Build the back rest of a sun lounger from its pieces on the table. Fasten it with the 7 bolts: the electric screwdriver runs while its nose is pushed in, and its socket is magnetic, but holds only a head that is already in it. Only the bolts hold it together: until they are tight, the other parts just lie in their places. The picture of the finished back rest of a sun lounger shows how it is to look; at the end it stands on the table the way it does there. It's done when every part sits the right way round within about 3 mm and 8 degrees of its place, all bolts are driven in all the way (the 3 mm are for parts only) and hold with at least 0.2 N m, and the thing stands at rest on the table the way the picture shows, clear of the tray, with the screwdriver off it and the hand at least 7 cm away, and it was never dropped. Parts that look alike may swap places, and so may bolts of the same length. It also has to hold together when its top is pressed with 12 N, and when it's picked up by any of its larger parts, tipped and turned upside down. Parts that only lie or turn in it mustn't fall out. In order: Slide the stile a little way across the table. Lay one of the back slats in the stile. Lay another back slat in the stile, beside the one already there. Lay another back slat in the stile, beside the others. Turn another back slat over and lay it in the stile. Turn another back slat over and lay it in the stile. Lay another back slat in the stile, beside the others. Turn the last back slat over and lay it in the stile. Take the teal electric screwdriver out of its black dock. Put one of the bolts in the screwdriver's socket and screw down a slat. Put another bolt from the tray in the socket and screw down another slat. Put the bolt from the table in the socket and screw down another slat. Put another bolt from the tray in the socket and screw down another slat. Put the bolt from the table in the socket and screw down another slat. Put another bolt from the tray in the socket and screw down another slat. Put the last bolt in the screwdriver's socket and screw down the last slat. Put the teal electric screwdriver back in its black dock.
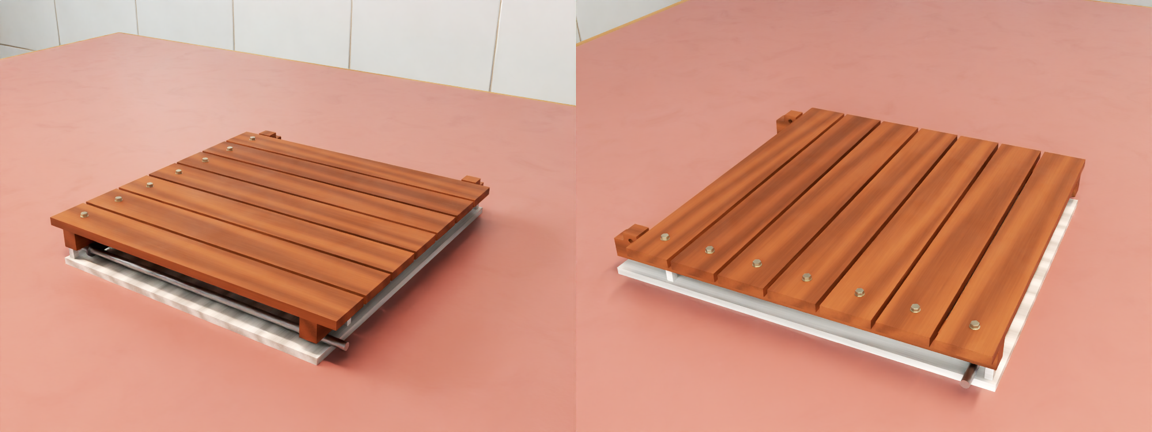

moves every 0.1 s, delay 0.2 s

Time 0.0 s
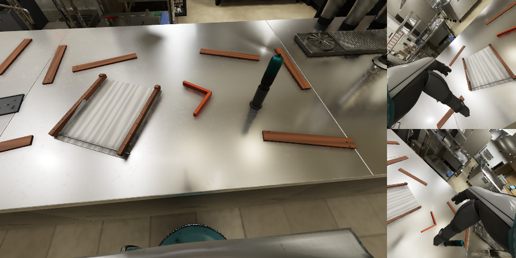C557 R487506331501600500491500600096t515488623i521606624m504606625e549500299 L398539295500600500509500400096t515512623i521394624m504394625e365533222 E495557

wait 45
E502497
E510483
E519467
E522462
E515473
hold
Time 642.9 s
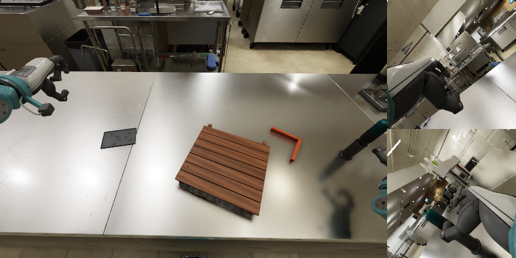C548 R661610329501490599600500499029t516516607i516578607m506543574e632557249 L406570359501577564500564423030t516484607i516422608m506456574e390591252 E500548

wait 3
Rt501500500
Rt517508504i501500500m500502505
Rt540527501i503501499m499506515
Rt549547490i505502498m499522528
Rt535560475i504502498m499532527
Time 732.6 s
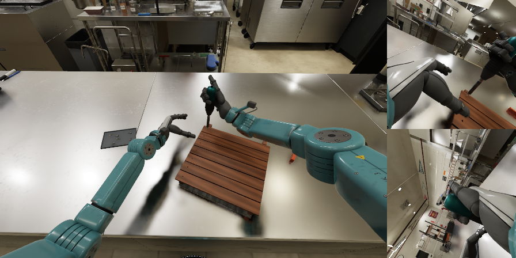C548 R504589372409459488484506598000t566597578i520530583m505525568e572573296 L495624365588537530532500405096t515513623i521396625m504393625e435609260 E500548

hold
hold
hold
hold
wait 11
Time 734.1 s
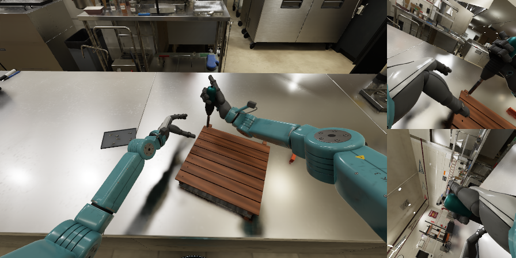C548 R504589372409459488484506598000t566597578i520530583m505525568e572573296 L495624365588537530532500405096t515513623i521396625m504393625e435609260 E500548

hold
hold
hold
hold
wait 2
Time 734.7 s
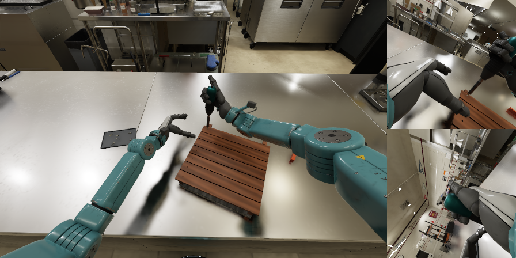C548 R504589372409459488484506598000t566597578i520530583m505525568e572573296 L495624365588537530532500405096t515513623i521396625m504393625e435609260 E500548

hold
hold
hold
hold
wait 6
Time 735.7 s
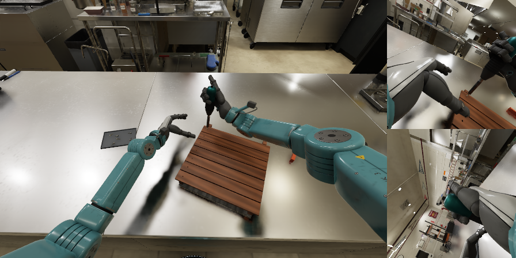C548 R504589372409459488484506598000t566597578i520530583m505525568e572573296 L495624365588537530532500405096t515513623i521396625m504393625e435609260 E500548

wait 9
R500500500
hold
R500501500
R500501500
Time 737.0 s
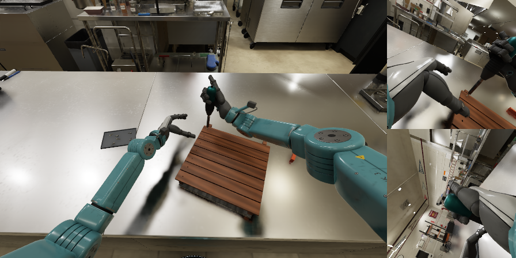C548 R504589372409459488484506598000t566597578i520530583m505525568e572573296 L495624365588537530532500405096t515513623i521396625m504393625e435609260 E500548

hold
R500500500
R500501500
hold
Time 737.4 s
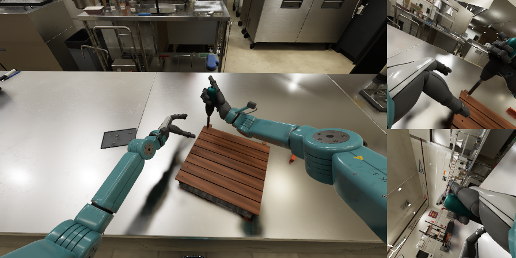C548 R504589372409459488484506598000t566597578i520530583m505525568e572573296 L495624365588537530532500405096t515513623i521396625m504393625e435609260 E500548

hold
R500500500
R500501500
hold
hold
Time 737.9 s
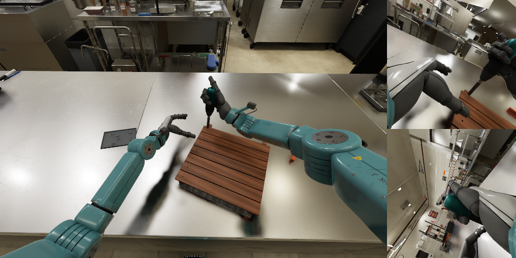C548 R504590372409459488484506598000t566597578i520530583m505525568e571574296 L495624365588537530532500405096t515513623i521396625m504393625e435609260 E500548

R500500500
R500501500
hold
hold
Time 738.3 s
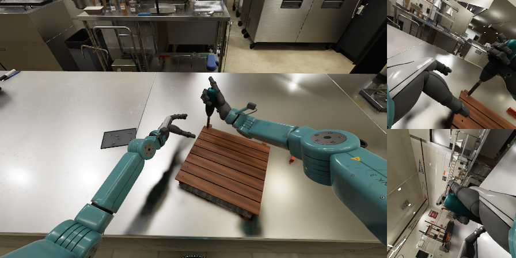C548 R504590372409459488484506598000t566597578i520530583m505525568e571574296 L495624365588537530532500405096t515513623i521396625m504393625e435609260 E500548

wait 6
L501499500500499499500t500490502i500505501m500505500
L502497500501499497500t500484502i500511501m500511500
R499500500 L505494501503500494500t500484501i500510500m500512500
L508490502504500489500t500489500i500506499m500512500
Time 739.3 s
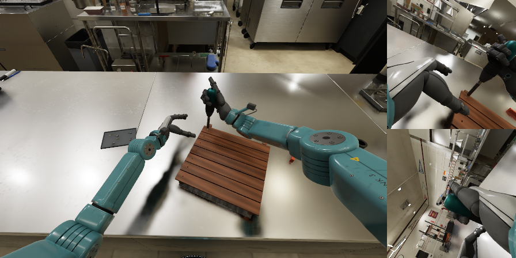C548 R504590371409459488484506598000t566597578i520530583m505525568e570574296 L495624365588536530533500405094t515507624i521400626m504397625e436609260 E500548

R499501500 L510486503505500486500t500490500i500507499m500512500
R500501500 L511484503505500484500t500494500i500509500m500511500
R499501500 L513485503506500484500t500495500i500501500m500500499
R499501500 L512488504505500484500t501483498i500508500m500503499
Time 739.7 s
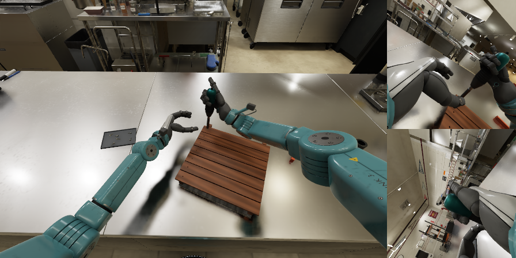C548 R504591371409459488484506598000t566597578i520530583m505525568e570574296 L499619366593519532532500405064t515491625i521412626m504413625e434608262 E500548

L511491506504499486500t502470495i500516499m500508499
L514491506503500490500t502467492i500522497m500513499
L520492505502501494500t499515501i500496500m500500501
L520495507
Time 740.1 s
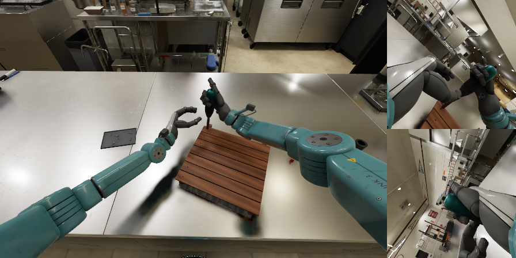C548 R504592371409459488484506598000t566597578i520530583m505525568e569575296 L505613369594497533533500406030t516468622i521426625m504420624e426599274 E500548

L519497507t499525504
L516499505
L511499503t500492500i500505500m500505500
L507500502t500491500i500505500
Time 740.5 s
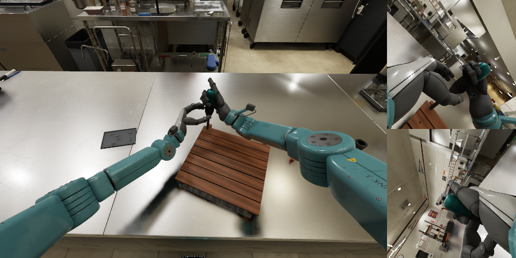C548 R504591371409459488484506598000t566597578i520530583m505525568e569575296 L512611371594493533533500405054t515487624i521418626m504418625e433596279 E500548

L505500501t500493500i500505500m500505500
L503500501t500496500i500506500m500505500
Lt500496500i500506500m500505500
Lt500496500i500506500m500505500
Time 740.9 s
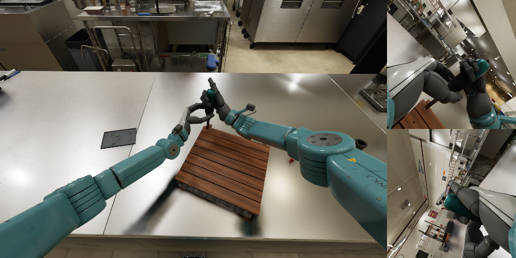C548 R504591371409459488484506598000t566597578i520530583m505525568e569575296 L515611372594493533533500405041t515479625i521424626m504424625e437595280 E500548

Lt500501500i500506500m500505500
Li500506500m500505500
Li500501500m500505500
Lm500505500
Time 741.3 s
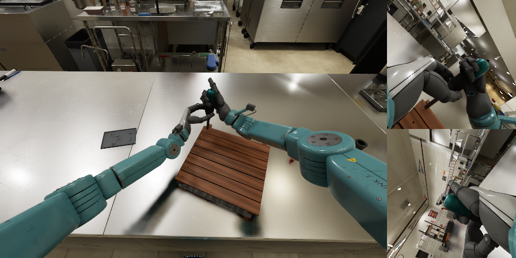C548 R504591371409459487484506598000t566597578i520530583m505525568e569575296 L516611372594493533533500406033t515478625i521430626m504430625e437595280 E500548

Lm500505500
Lt500493499i500507499m500502499
Lt502478495i500516496m500506497
Lt503466488i499524492m500511495
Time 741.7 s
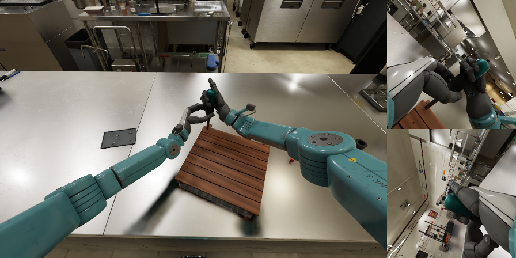C548 R504591371409460488484506598000t566597578i520530583m505525568e569575296 L515611373594493533533500406032t515479625i521431626m504434626e437595280 E500548

Lt504463485i499527489m501513494
Lt504463485i499528489m501514494
hold
hold
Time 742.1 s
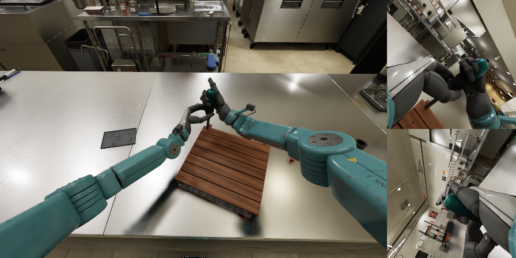C548 R504591371409459488484506598000t566597578i520530583m505525568e569575296 L516611372594493533533500406026t515475624i521432626m504435625e437595280 E500548

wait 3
R500500500 Lm500514495
R500502500 L499501499
hold
R500502500 L500501499
hold
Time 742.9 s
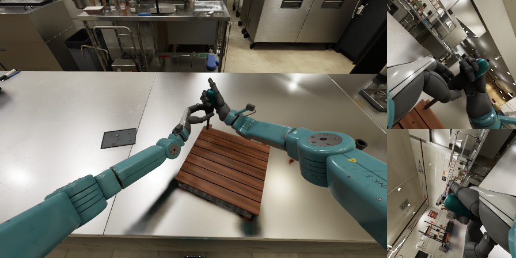C548 R504592372409460488484506599000t566597578i520530583m505525568e569575296 L516611372594493533533499406026t515475624i522432626m504435625e437595280 E500548

R501502499 Li498528489
L500501499
L500502499
R500502500 L499502500500500500500
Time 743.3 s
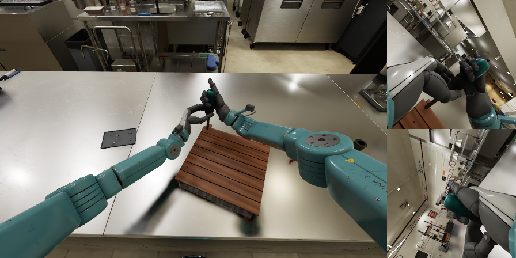C548 R504592372409460488484506599000t566596578i520530583m505525568e569575296 L516611373594493533533499406026t515475624i522432626m503435625e437595281 E500548

R500502500 L499502500
L500503499
hold
R500502500
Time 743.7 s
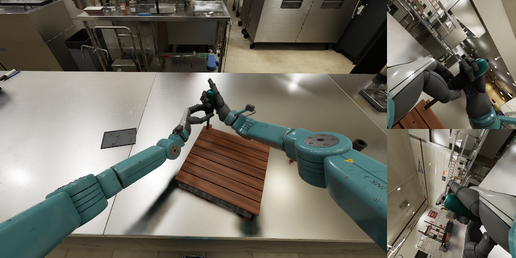C548 R504592372409460488484507599000t566596578i520531583m505525568e568575296 L516611373594493533533500406026t515475624i520432626m503435625e438595281 E500548

R500502500
L500503499
hold
R501502499
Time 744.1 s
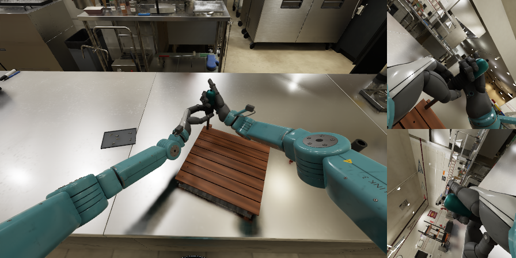C548 R504593372409460488484507599000t566596578i520530583m505525568e568576296 L516612373594493533533500406026t515475624i520432626m503435625e438595281 E500548

L500503499
hold
hold
L499503499t503464485
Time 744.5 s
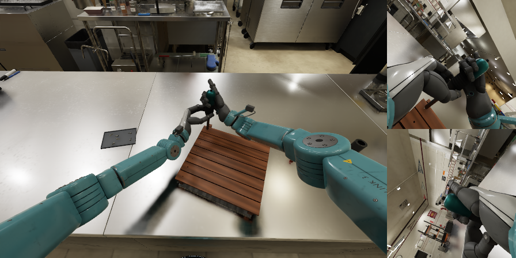C548 R504593372409460488484506599000t566596578i520530583m505525568e568576296 L516612373594492533533500406026t515475624i520432626m503435625e438595281 E500548

hold
hold
hold
R500502500 L499504499
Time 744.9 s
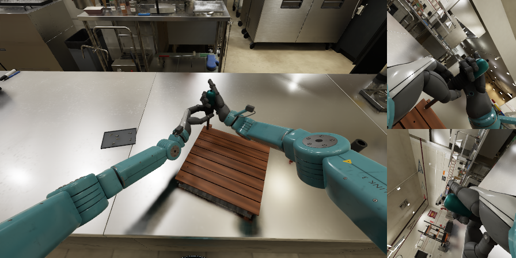C548 R504593372409460488484506599000t566596578i520530583m505525568e567576296 L516612373594492533533500406026t515475624i520432626m503435625e438595281 E500548

hold
hold
L500503499
R501502499
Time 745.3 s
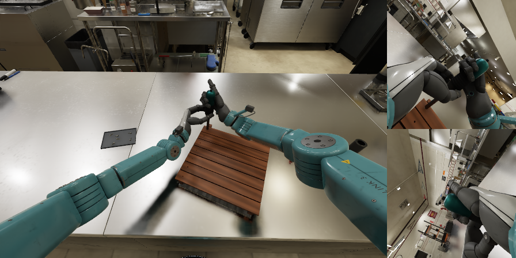C548 R503593372409460488484506599000t566596578i520530583m505525568e567576296 L516612373594492533533500406026t515475624i520432626m503435625e438595281 E500548

hold
hold
hold
R501502500
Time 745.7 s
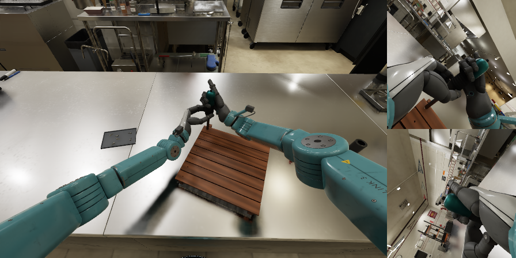C548 R504593372409460488484506599000t566596578i520530583m505525568e567576296 L516612373594492533533500406026t515475624i520432626m503435625e438595281 E500548

L499504499
hold
R501502499
hold
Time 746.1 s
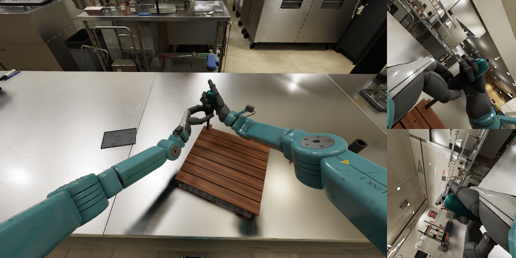C548 R504593372409460488484506599000t566596578i520530583m505525568e566576296 L516612373594492533533500406026t515475624i520432626m503435625e438595281 E500548

hold
R501502500
hold
L499504499
